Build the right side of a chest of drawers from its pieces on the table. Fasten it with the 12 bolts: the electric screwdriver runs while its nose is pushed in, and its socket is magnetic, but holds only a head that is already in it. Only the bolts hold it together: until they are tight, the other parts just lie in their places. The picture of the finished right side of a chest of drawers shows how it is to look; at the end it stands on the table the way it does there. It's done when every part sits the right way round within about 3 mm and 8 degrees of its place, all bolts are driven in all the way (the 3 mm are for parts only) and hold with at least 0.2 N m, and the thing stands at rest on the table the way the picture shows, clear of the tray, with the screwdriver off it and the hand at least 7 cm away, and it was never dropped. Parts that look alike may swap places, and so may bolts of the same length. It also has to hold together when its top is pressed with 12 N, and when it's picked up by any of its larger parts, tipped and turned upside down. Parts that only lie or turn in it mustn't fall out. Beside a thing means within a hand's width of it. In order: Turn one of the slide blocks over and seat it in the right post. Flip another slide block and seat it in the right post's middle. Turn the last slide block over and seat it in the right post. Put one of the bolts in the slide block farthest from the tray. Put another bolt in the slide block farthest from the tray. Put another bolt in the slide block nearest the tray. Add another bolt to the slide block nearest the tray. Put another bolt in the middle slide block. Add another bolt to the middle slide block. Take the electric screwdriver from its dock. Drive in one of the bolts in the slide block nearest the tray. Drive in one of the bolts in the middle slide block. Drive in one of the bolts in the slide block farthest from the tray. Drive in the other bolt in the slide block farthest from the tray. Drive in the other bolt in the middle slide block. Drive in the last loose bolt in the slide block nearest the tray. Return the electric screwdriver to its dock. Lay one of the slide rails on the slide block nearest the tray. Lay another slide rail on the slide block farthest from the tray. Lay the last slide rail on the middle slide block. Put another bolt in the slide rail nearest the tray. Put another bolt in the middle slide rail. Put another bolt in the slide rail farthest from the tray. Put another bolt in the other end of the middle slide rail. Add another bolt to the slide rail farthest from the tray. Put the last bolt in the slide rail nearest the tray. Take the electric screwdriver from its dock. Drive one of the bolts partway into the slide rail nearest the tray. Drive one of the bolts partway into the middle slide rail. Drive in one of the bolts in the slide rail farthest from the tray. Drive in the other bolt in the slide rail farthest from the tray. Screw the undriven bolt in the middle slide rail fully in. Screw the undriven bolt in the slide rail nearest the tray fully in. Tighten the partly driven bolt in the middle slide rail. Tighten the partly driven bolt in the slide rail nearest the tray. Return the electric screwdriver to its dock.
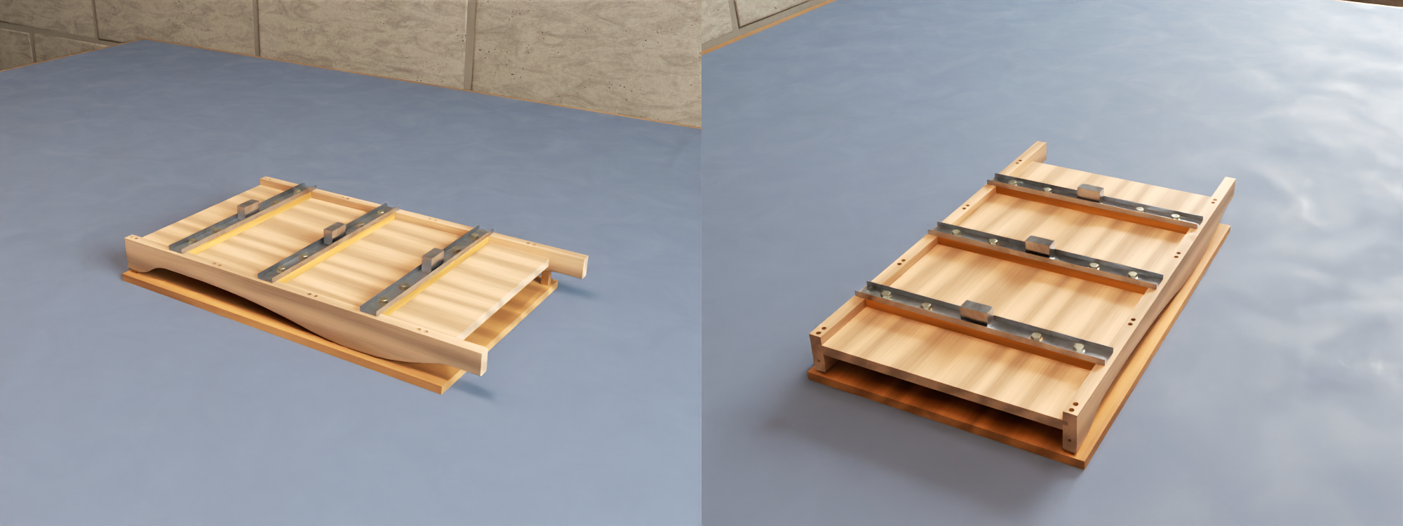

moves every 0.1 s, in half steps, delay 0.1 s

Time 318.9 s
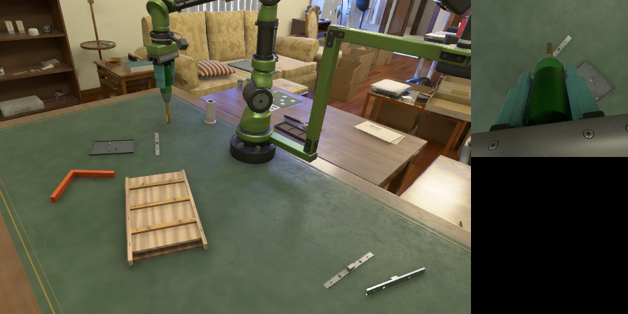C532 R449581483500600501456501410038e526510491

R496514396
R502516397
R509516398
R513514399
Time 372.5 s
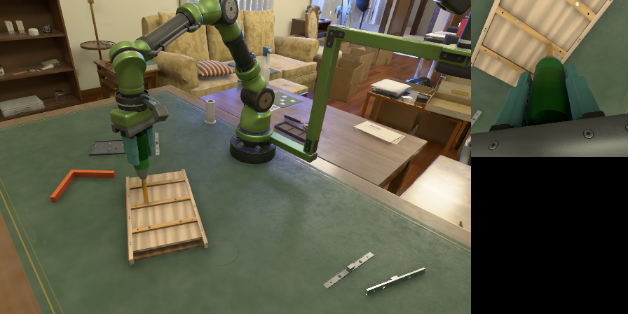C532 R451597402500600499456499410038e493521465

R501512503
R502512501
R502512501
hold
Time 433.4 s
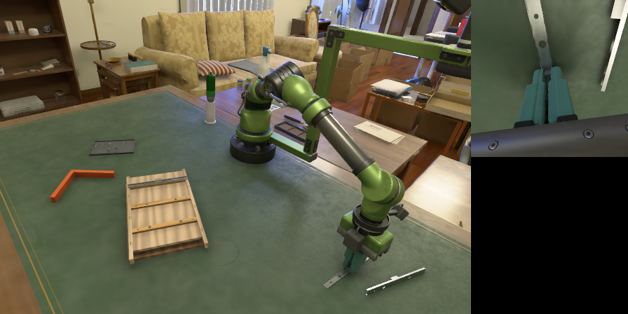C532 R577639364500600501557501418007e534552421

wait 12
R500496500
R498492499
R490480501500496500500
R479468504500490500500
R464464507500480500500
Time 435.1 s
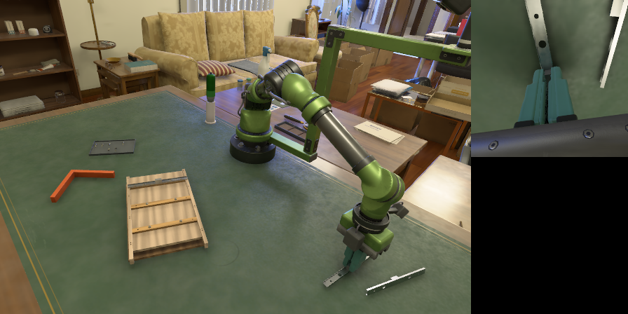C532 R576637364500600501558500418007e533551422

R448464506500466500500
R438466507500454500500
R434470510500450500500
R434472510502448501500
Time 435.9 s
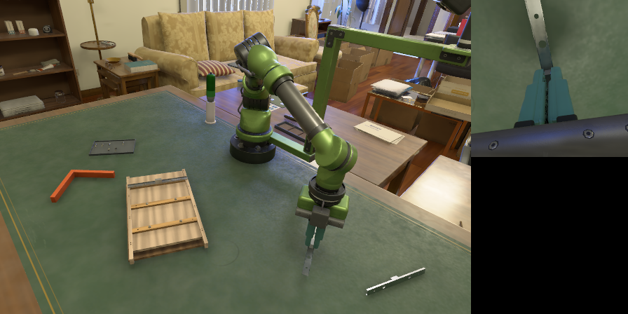C532 R551624368500600500595500470007e514539430

R428484509502446501500
R428486509500446500500
R427486510500446500500
R428488511500446500500
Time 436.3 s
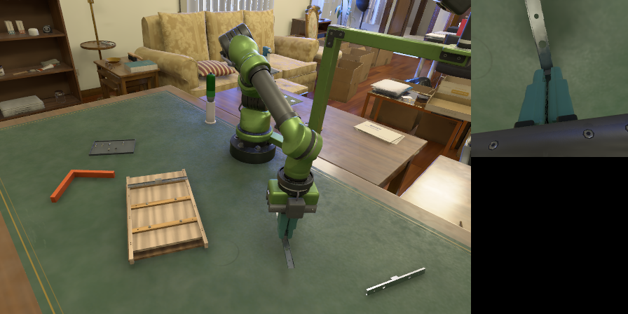C532 R535620370500600500599500510007e505536436

R429490510500446500500e456498523
R429492510502446501500
R427494510502446501500
R427494510500446500500
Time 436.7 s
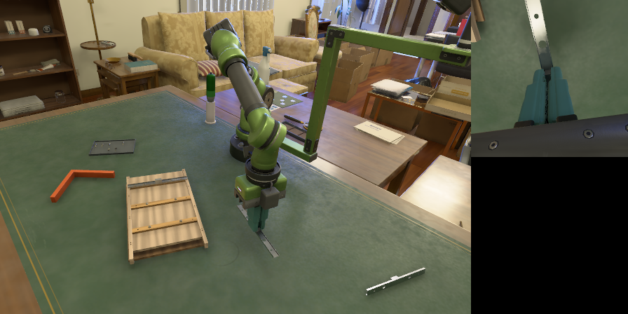C532 R519618372500600500587500549007e496535441

R428496511500448500500
R427496510499448502500
R428496509500446500500
R428496509500446500500
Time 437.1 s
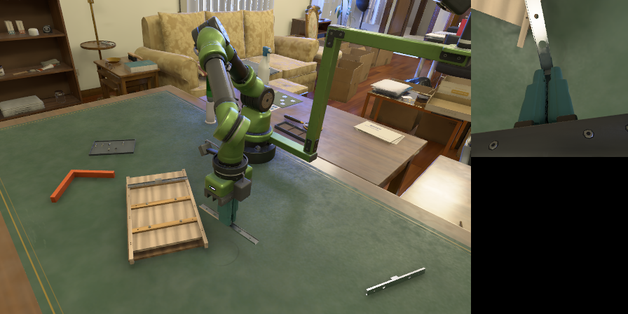C532 R503617374500600500561500579007e488535446

R427498510500446500500
R427500510499446502500e466514519
R427502510499446502500
R428504509500446500500
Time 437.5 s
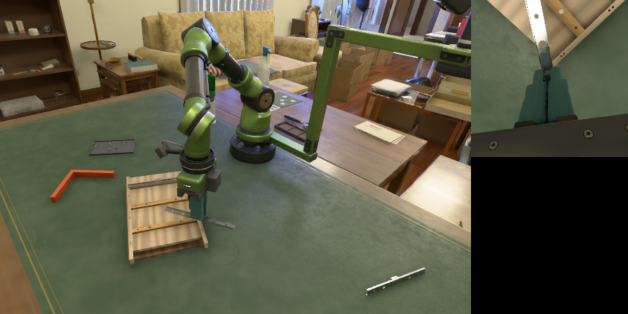C532 R487617376500600500524500597007e481537451

R428504509502446501500
R429508510502450501500
R432510509500456500500
R443510506500468500500
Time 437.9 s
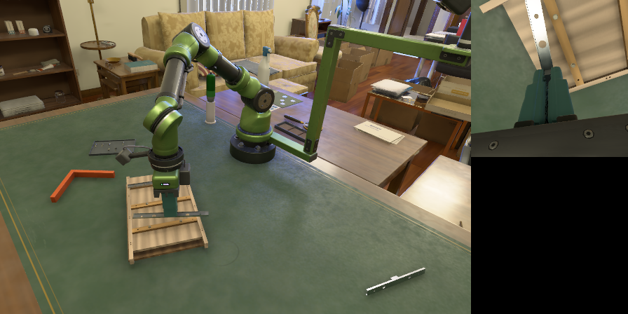C532 R471618378500600500484500599007e475540453

R460506505499480502500
R477504503
R493502500500498500500
hold
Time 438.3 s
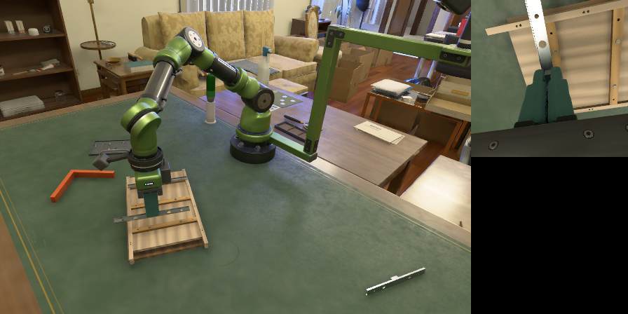C532 R461619380500600500468500595007e472543454

hold
hold
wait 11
R501502503
R504506505
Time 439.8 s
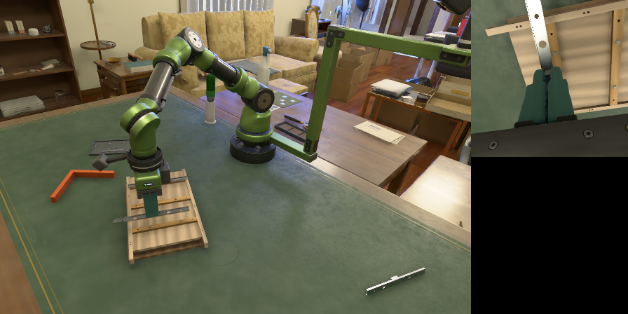C532 R462619379500600500468500595007e472543454

R509514508
R515522514
R519528516
R519530516
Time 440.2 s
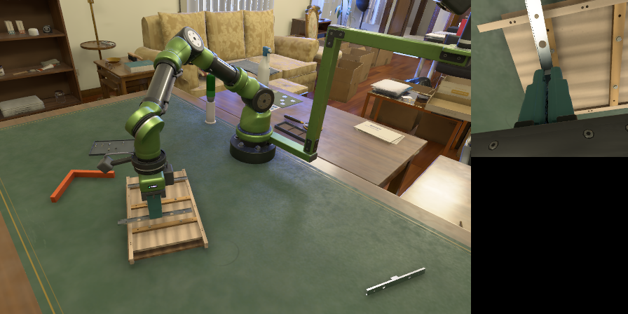C532 R463623381500600500468500595007e472543455

R513526513e489506507
R508520507
R503514502
R502510501
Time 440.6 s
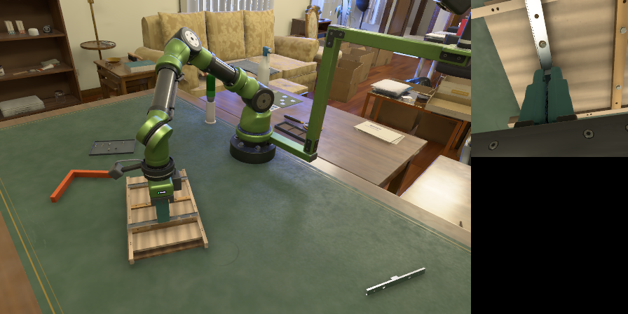C532 R466628384500600500468500595007e470544457

R500508500
R500506500
R500506500
R499506502
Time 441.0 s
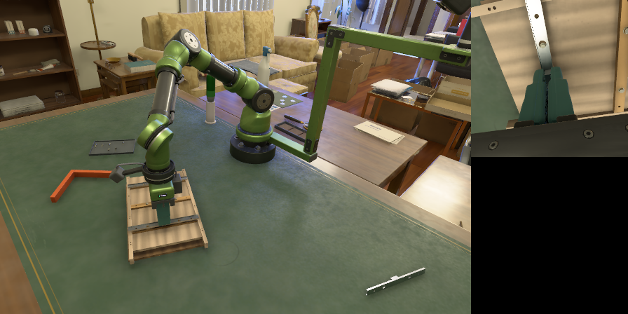C532 R467630384500600500468500595007e470544456

hold
hold
R501506503
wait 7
R502506504
R505506503
R505506503
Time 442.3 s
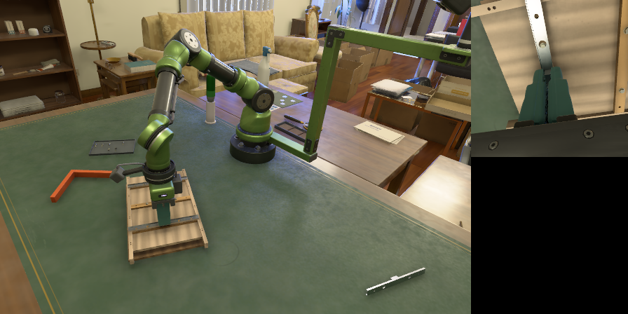C532 R467630384500600500468500595007e470544456

R505508503
hold
R502506504
R500506504
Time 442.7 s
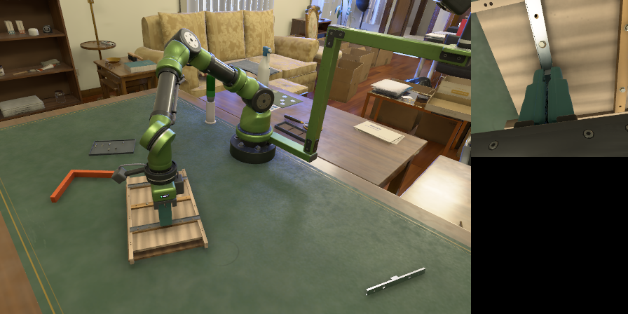C532 R467631384500600500468500595007e470544456

R500506504500498500500
R499506502501494498500
R499508497
R500506496502502501500
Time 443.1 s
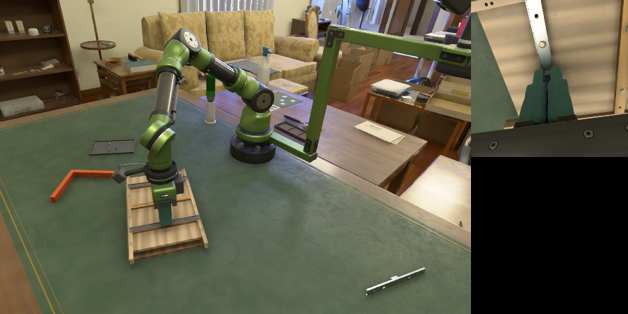C532 R467631384500600499466501594007e469544457

R500506496500506500500
R498506499500508500500
R496506502
R495506504498500499500
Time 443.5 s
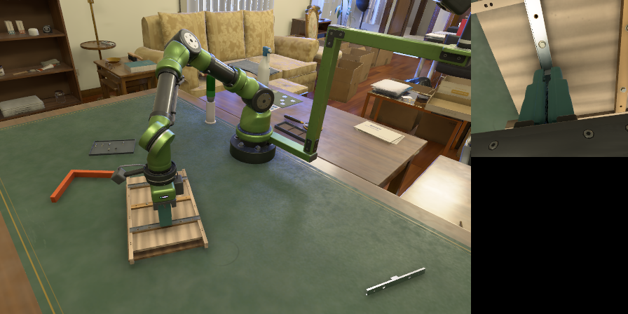C532 R467631384500600501469500595007e470545456

R497506505500494500500
R500506504502492501500
R502506501
R504506500500500500500
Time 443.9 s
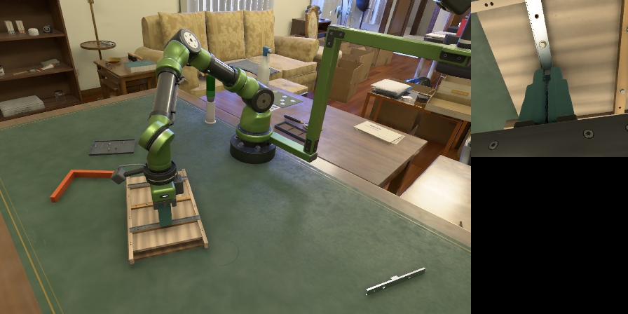C532 R467631384500600500466500594007e470544456

R504506500500504500500
R500506500500508500500
R498506499
R496506500500500500500
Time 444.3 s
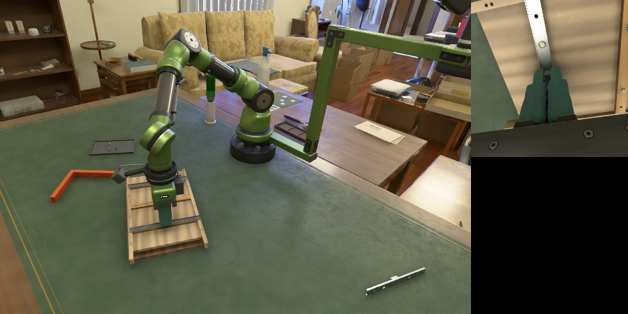C532 R467631384500600500468500595007e470544456

R496506500500496500500
R499506502500494500500
hold
R499506502500504500500
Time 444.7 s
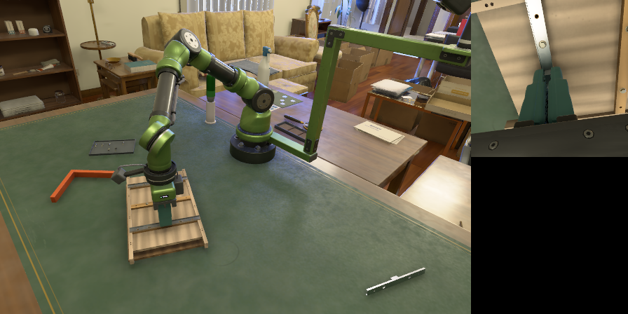C532 R467631384500600500467500594007e470544456

R499506502500506500500
R499506502500502500500
R499506502500498500500
hold
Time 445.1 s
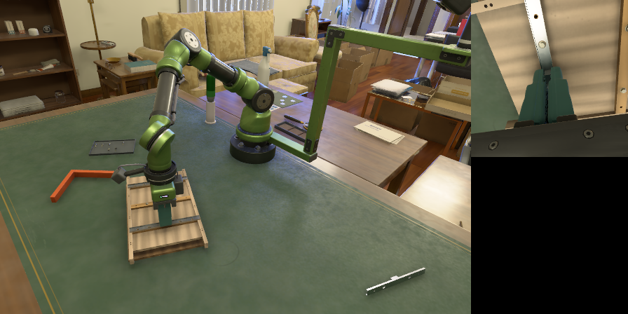C532 R467631384500600499468501595007e470544456

hold
hold
hold
hold
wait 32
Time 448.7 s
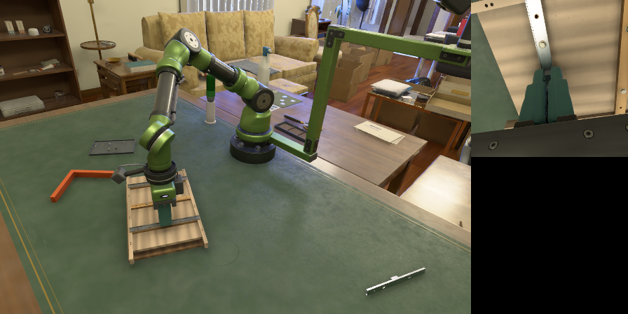C532 R467631384500600499468501595007e470544456

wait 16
R499504502
hold
R499502502502500501514
R499502502502500501507
hold
hold
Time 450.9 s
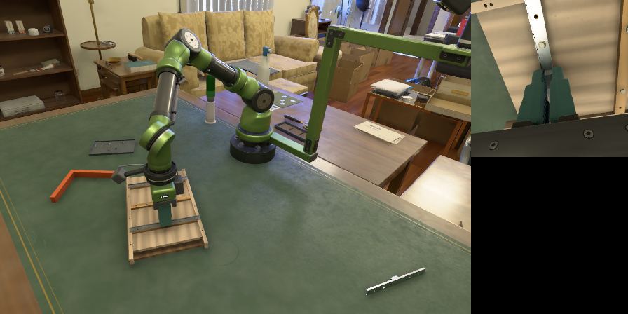C532 R467631384500600500468500595017e470544456

R501496498
R501490498
R507480500500502500500
R517470498500504500500
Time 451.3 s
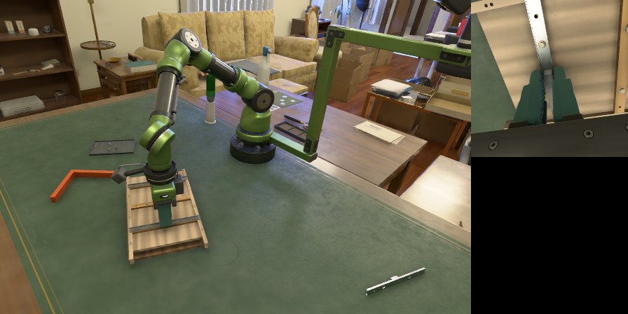C532 R467630384500600500467500595014e470544456

R535468495500512500500
R560472493502526501500
R576476489503540502500e530480485
R583482489503548502500
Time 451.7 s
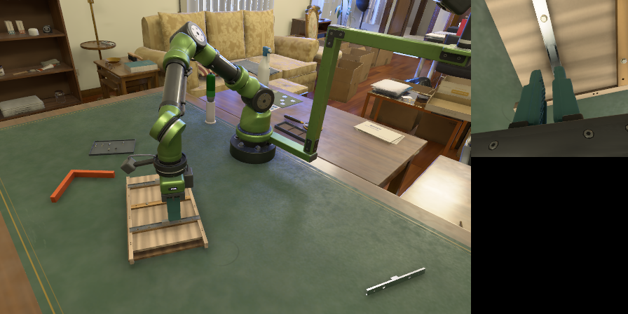C532 R475624383499600500478499598014e475539456

R584486491503552502500
R584488491504554500500
R585490490503556499500
R585490490503556499500
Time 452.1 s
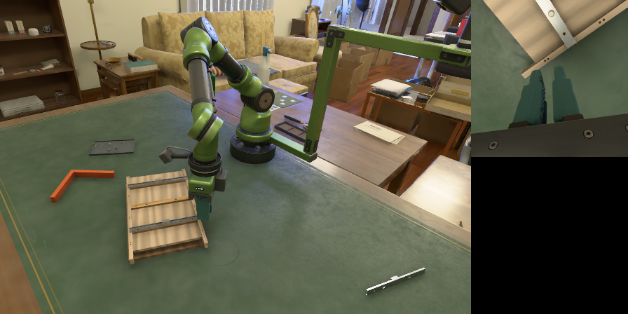C532 R494620381499600504516496599014e483536451

R587492491504554500526
R587494491504554500500
R586494488504554498500e532504473
R586494488504554498500
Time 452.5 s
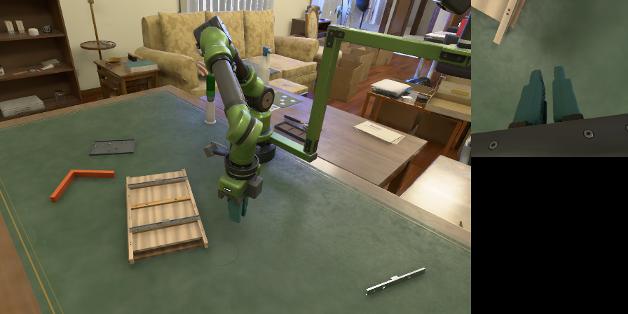C532 R513619379500600507555494583014e491534445

R588496489504554498500
R589498487504556498500
R590498488504556498500
R589498490504554498500
